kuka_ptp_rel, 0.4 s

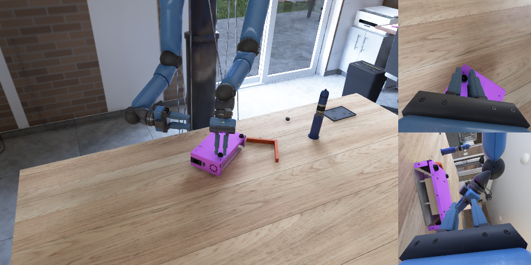R joints 51 -2 73 84 -106 -20, 401 -277 906, 56 83 0, 0 0 100, 32. L joints -44 24 59 -14 -43 -158, 563 -202 854, 59 -33 -74, -48 -87 0, 18. Torso joints 745. Base. Camera 1356 -606 1547, -77 31 -56, 37 93 0

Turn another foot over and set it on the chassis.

R: PTP_REL {A1 0.04, A2 -0.14, A3 0.26, A4 0.01, A5 -0.05, A6 0.08}
L: PTP_REL {A1 0.47, A2 3.32, A3 -6.34, A4 -0.45, A5 3.07, A6 0.51}
L: GRIP(0.2)
